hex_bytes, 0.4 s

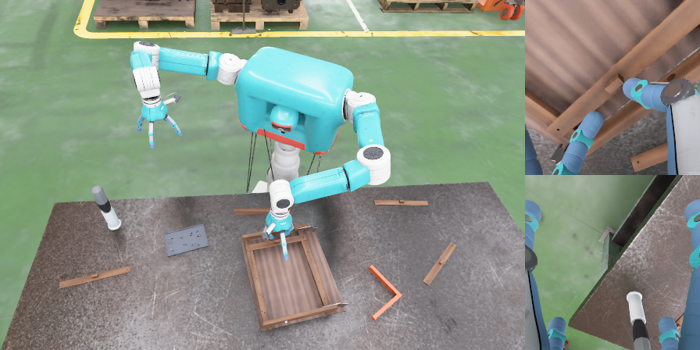R -329 833 907, -1 100 0, -12 0 -99, 126, tips 0 -73 123, 73 0 123, 0 73 123, -73 0 123. L 98 1022 608, 3 100 -6, -97 1 -23, 28, tips 0 21 123, 96 0 108, 0 -21 123, -95 0 110. Base. Camera 1105, 3 76 65, 100 -4 0

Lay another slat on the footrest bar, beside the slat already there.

8318167537E48017D60008008158067E68008028007EC80281A8008028267CE70D7F47E87D4C75800800800800800800800800800800800800800800800
